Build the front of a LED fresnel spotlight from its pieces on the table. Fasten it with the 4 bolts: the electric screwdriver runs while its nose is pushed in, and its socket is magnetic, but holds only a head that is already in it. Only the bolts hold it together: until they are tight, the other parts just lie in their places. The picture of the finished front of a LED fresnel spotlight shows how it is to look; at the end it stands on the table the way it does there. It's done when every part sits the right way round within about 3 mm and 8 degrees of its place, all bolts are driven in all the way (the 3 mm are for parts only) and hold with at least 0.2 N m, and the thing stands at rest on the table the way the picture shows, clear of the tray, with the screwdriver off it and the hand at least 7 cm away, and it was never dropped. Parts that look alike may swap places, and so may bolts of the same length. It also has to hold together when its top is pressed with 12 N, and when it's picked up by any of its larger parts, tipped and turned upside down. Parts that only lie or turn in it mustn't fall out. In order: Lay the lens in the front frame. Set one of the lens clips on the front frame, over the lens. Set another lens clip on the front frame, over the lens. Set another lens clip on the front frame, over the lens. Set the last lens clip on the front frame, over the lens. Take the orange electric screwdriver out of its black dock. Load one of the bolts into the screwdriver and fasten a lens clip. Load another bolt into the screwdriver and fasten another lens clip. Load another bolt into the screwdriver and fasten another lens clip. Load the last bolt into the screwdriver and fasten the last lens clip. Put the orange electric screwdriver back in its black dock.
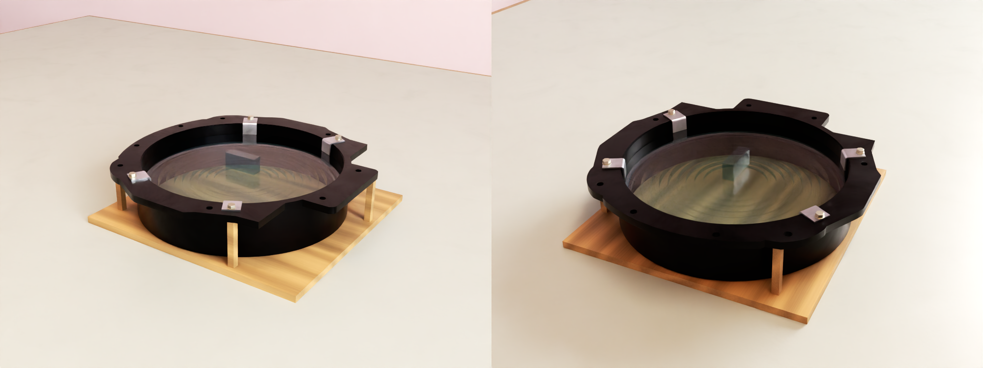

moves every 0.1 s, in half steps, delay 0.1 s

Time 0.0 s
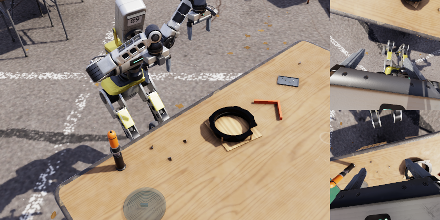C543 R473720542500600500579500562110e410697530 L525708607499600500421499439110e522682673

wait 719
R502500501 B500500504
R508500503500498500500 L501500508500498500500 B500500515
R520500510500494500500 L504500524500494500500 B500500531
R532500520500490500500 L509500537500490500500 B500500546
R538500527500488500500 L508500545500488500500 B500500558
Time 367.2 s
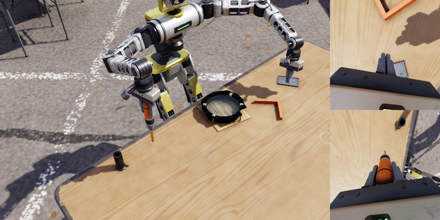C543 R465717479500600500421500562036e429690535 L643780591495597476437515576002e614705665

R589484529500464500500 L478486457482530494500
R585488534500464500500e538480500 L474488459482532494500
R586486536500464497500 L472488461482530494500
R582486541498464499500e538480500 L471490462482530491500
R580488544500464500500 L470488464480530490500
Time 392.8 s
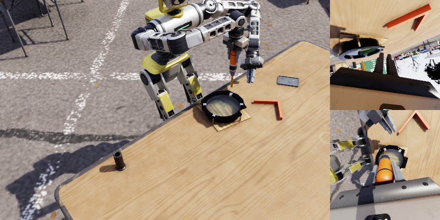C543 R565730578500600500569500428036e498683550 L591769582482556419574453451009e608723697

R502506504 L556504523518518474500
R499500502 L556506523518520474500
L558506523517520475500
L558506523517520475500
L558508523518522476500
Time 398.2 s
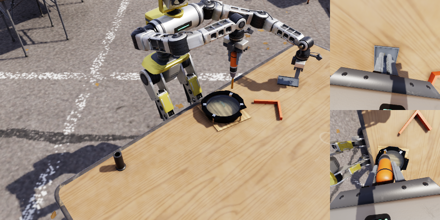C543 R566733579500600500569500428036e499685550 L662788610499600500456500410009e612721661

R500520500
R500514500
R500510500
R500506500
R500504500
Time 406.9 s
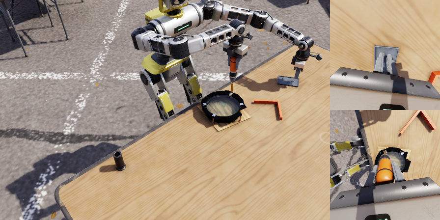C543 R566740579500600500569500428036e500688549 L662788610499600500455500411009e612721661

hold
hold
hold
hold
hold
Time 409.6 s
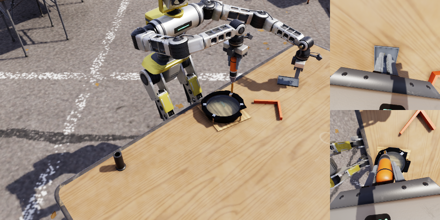C543 R566740579501600500569500428036e500688549 L662788610499600500455500411009e612721661

hold
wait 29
R500502500
R500504500
R500508500
R500508500
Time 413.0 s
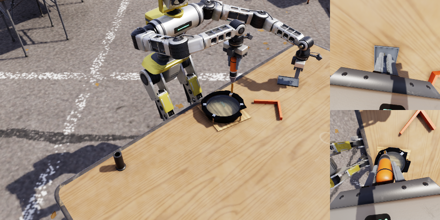C543 R566740579501600500569500428036e500688549 L662788610499600500455500411009e612721661

R500508500
hold
R498508499
hold
R499510502
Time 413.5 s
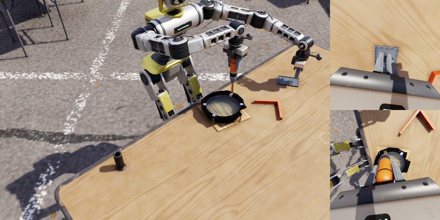C543 R566741579501600500569499428036e499689549 L662788610499600500455500411009e612721661

hold
R499510502
R499514502
hold
R499510502
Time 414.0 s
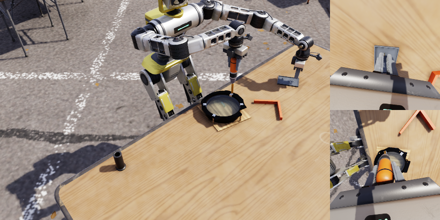C543 R566741578501600499569499428035e500689549 L662788610499600500455500411009e612721661

hold
R499512502
hold
hold
hold
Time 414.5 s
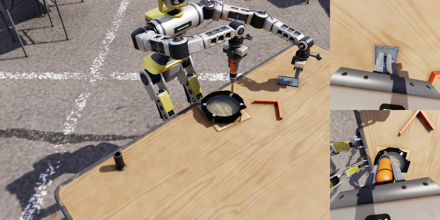C543 R566741579501600499569499428036e499689549 L662788610499600500455500411009e612721661

R499514502
hold
R499512502
hold
hold
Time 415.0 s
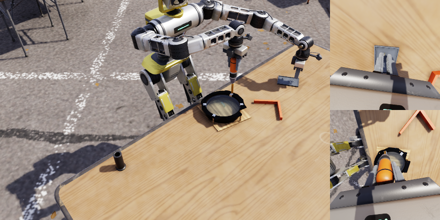C543 R566741579501600499569499428036e499689549 L662788610499600500455500411009e612721661

R499510502
hold
hold
hold
hold
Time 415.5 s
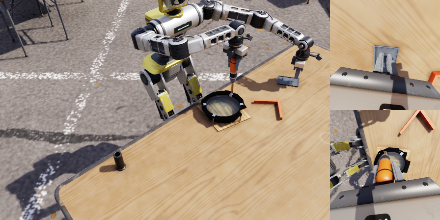C543 R566741578501600500569499428036e500689549 L662788610499600500455500411009e612721661

hold
hold
hold
R499514502
R499512502e504528495
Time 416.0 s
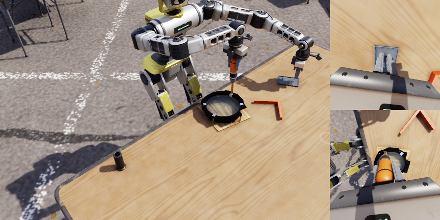C543 R566741579501600499569499428036e500689549 L662788610499600500455500411009e612721661

hold
hold
hold
hold
hold
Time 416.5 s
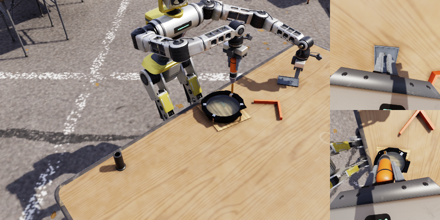C543 R566741579501600499569498428036e500692549 L662788610499600500455500411009e612721661

hold
hold
hold
hold
hold
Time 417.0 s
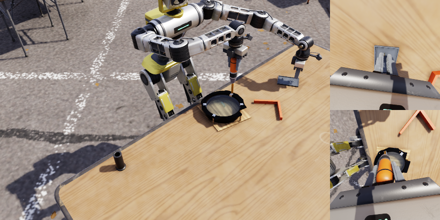C543 R566741579501600499569499428036e500692549 L662788610499600500455500411009e612721661

hold
hold
hold
hold
hold
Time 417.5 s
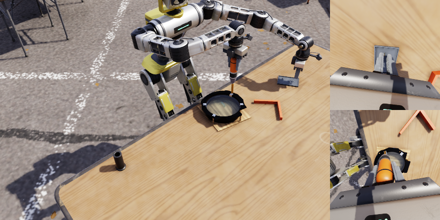C543 R566741579501600500569499428036e500692549 L662788610499600500455500411009e612721661

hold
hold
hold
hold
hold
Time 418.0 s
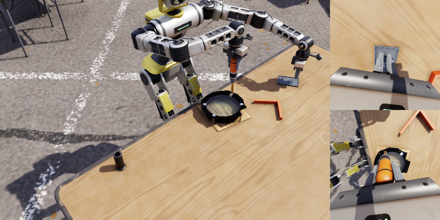C543 R566741579501600499569499428036e500692549 L662788610499600500455500411009e612721661

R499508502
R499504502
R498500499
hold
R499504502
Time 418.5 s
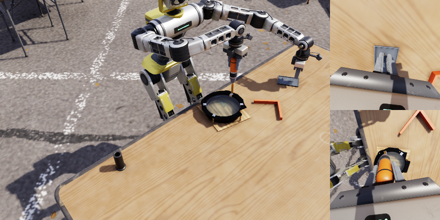C543 R566740578501600500569499428036e500691549 L662788610499600500455500411009e612721661

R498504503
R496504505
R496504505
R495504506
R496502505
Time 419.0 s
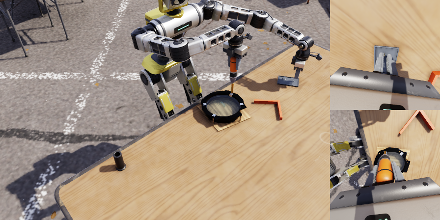C543 R566740579502600499569498428036e500691549 L662788610499600500455500411009e612721661

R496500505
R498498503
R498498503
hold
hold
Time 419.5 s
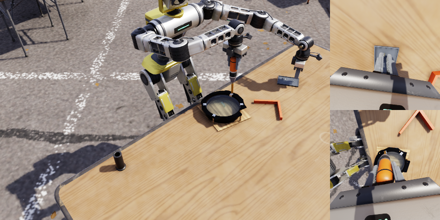C543 R566740579502600499569498428036e500691549 L662788610499600500455500411009e612721661

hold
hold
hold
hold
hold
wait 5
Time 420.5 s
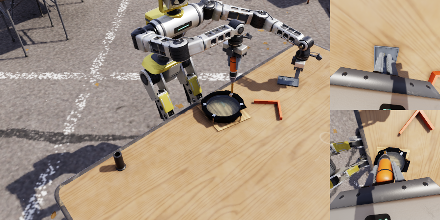C543 R566740579502600499569498428036e500691549 L662788610499600500455500411009e612721661

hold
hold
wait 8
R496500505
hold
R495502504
